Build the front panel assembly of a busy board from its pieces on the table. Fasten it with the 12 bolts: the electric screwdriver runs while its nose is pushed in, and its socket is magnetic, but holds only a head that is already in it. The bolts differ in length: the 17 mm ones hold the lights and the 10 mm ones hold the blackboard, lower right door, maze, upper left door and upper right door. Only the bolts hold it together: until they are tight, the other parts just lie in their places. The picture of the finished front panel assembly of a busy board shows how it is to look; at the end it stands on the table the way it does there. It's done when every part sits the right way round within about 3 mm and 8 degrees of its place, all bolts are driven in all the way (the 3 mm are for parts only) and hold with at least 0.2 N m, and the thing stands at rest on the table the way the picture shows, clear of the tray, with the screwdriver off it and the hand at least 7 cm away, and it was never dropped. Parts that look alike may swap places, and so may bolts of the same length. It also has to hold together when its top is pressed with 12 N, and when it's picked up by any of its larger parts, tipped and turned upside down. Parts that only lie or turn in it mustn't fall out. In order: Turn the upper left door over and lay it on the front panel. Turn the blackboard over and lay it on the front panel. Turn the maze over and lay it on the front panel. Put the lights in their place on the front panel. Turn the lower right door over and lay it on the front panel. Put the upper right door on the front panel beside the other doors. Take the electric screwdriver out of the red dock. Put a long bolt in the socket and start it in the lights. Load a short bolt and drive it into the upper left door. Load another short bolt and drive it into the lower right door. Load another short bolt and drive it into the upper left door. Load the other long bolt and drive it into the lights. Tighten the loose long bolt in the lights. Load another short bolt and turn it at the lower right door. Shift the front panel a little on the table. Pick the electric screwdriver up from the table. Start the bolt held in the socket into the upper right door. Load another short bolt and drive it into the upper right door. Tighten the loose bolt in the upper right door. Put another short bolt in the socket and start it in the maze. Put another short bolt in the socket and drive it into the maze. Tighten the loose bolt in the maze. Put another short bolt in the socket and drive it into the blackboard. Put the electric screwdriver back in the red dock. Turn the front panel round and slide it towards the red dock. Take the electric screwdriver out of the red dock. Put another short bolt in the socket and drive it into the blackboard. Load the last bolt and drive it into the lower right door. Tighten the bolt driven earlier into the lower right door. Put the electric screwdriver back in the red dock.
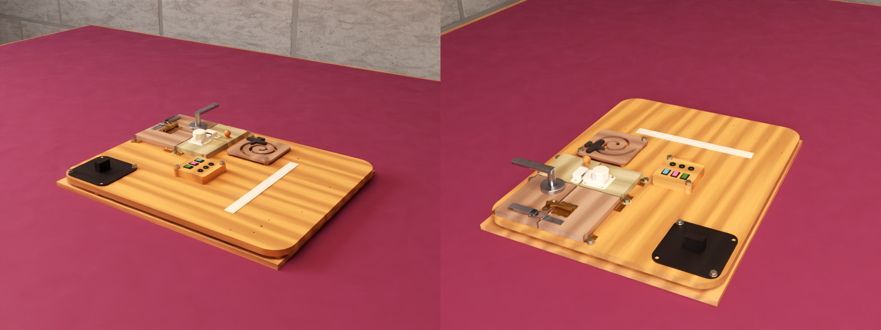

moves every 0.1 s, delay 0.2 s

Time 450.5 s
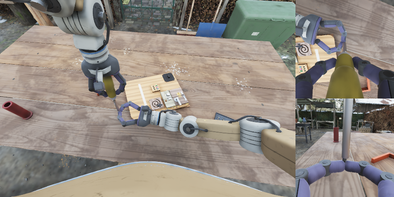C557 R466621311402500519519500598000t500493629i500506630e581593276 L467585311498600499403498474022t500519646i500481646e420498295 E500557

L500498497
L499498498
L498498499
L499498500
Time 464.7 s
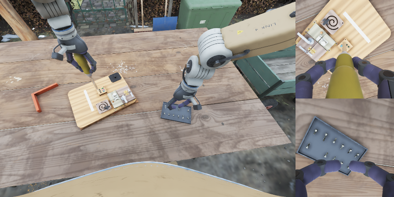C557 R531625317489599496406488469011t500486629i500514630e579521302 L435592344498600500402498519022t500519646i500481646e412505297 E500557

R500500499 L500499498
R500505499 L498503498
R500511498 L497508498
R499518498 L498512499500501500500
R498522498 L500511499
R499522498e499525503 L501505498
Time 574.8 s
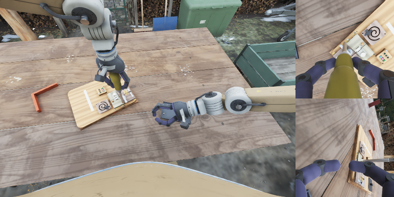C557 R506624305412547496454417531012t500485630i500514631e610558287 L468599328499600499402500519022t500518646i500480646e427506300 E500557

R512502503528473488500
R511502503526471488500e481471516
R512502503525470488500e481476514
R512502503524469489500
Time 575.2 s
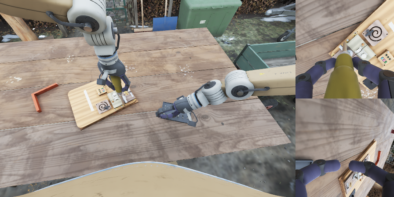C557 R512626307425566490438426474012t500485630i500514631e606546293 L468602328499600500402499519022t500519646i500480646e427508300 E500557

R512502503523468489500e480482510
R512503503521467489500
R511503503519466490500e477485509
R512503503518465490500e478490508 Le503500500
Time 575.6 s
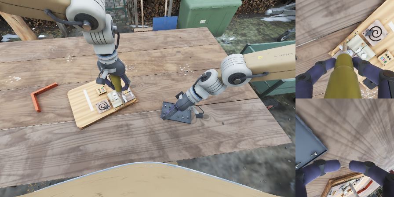C557 R518627308443581486453454425012t500485630i500514631e599536298 L468601328499600500402499519022t500519646i500480646e427507300 E500557

R512502503516465489500
R512502503515463489500e474490507
R512505501513463490500 Le502503501
R512502502511463490500e475496505
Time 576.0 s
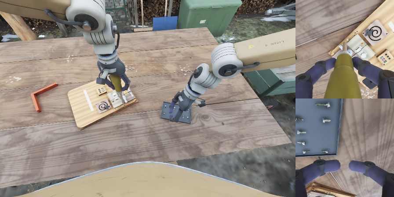C557 R523629310464592485495482402012t500485630i500514631e589530301 L468602328499600500402499519022t500518646i500480646e427507300 E500557

R511501503510462489500
R512505501508462489500e473502504
R512504503507463489500 Le501504499
R511506502505466489500
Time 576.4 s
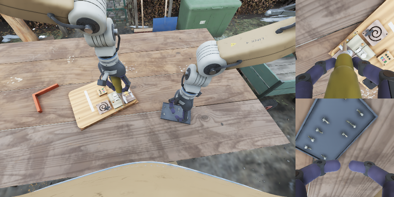C557 R530633311486598487547495412012t500485630i500514631e579529304 L468603328499600500402499519022t500518646i500480646e427508301 E500557

R509509501503472491500
R505509501502480494500e485509501
R503512499501489496500
R502510498501496498500
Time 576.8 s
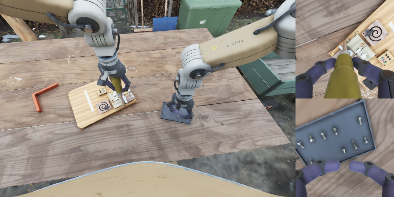C557 R535635312506600492583491445012t500485630i500514631e569528304 L468603328499600500402499519022t500519646i500480646e427508300 E500557

R501506499
R500503499500500500500
R500500499
hold
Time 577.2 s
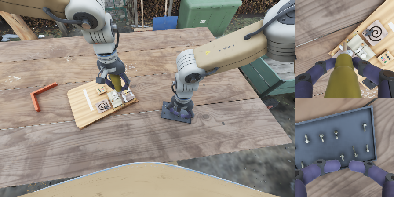C557 R536638312511599494588488454012t500485630i500514631e566530304 L468600328499600500402499519022t500518646i500480646e427507300 E500557

hold
hold
hold
hold
hold
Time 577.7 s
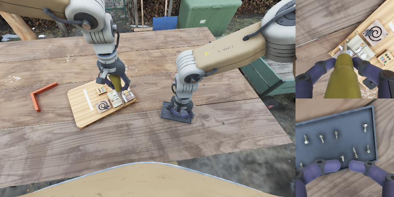C557 R536638312510599494588488454012t500485630i500514631e566531304 L468601328499600500402499519022t500518646i500480646e427507300 E500557

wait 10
Li500543473
hold
hold
hold
hold
hold
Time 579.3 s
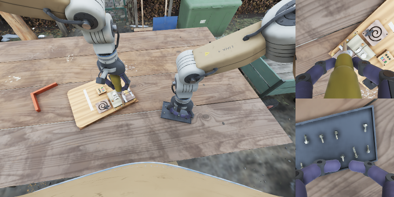C557 R536638312510599494588488454012t500485630i500514631e566531304 L468601328499600500402499519022t500519646i500480646e427507300 E500557

hold
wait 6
L501499499
L502500501
L502500501
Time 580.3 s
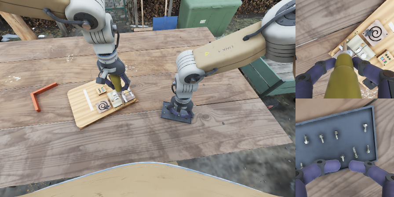C557 R536638312510599494588488454012t500485630i500514631e566531304 L468601328499600500402499519022t500519646i500480646e427507300 E500557

L501501501
L501501500
L500500499
L500499499
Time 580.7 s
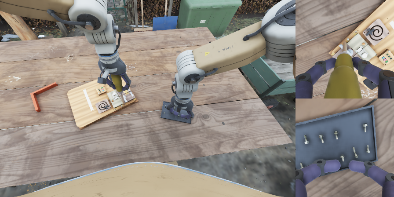C557 R536638312510599494588488454012t500485630i500514631e566531304 L469601329499600500402499519022t500519646i500480646e428508300 E500557

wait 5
L500498498
hold
L500499499
L500499499
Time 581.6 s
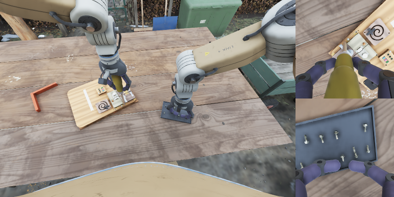C557 R536638312510599494588488454012t500485630i500514631e566531304 L469602329499600500402499519022t500519646i500480646e428508300 E500557

hold
L500499497
hold
L500499498
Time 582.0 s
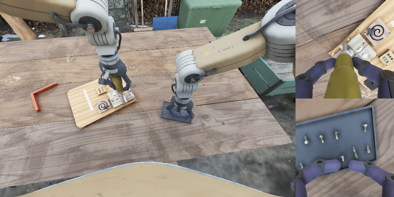C557 R536638312510599494588488454012t500485630i500514631e566531304 L469603329499600500402499519022t500519646i500480646e428508300 E500557

L501499499
hold
L501499500
L500499500
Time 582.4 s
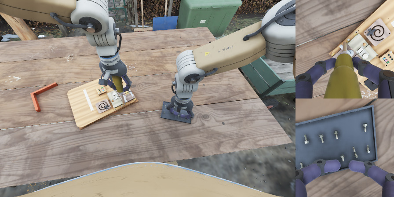C557 R536638312510599494588488454012t500485630i500514631e566531305 L469603329499600500402499519022t500519646i500480646e428508301 E500557

L499499500
hold
L499498499
hold
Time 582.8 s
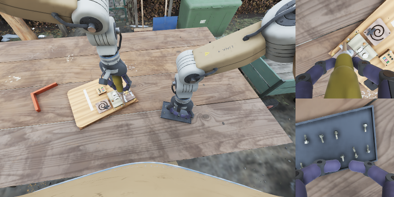C557 R536638312510599494588488454012t500485630i500514631e566531305 L469603329499600499402499519022t500518646i500480646e428508301 E500557

L499499498
hold
L500498497
L501498498
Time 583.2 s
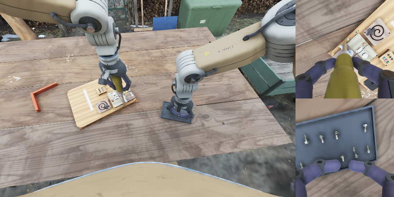C557 R536638312510599494588488454012t500485630i500514631e566531304 L469603329499600500402500519022t500518646i500480646e428508301 E500557

L501499499
hold
L500499499
hold
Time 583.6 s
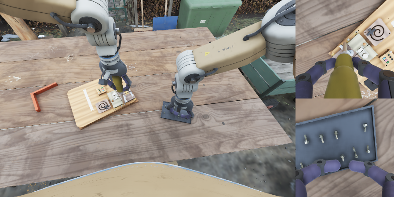C557 R536638312510599494588488454012t500485630i500514631e566531304 L469603329499600500402499519022t500518646i500480646e428508301 E500557

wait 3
Le488541513
hold
Lt500469484
hold
